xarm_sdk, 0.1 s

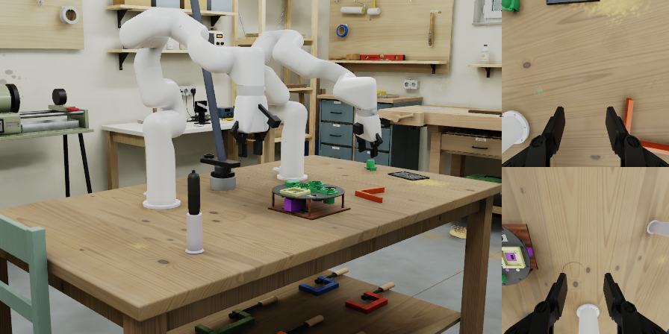R 472 -315 240, 1 -1 -100, -1 -100 1, 52. L 376 405 150, -12 29 -95, 96 -19 -18, 58. Camera 1681 -1496 498, -70 69 -18, 70 72 0
right.set_servo_cartesian([472.2, -314.9, 239.5, 179.5, -0.3, -0.3])
right.set_gripper_position(494)
left.set_servo_cartesian([376.5, 404.7, 150.2, -169.1, -14.9, 75.9])
left.set_gripper_position(551)

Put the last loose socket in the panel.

right.set_servo_cartesian([472.3, -314.8, 239.5, 179.6, -0.3, -0.2])
left.set_servo_cartesian([356.7, 446.4, 147.2, -169.3, -17.9, 85.2])
